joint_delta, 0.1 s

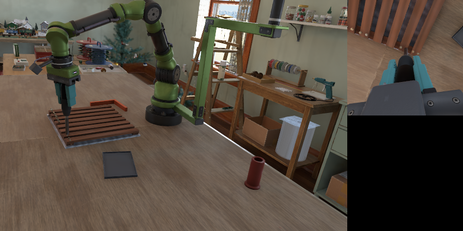R joints -37 33 -32 84 -11 88 122, 435 107 153, -10 -7 -99, -58 81 0, 31. Camera 584 1042 476, -49 -80 -36, -87 48 11

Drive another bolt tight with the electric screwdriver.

R499503501509508484505469
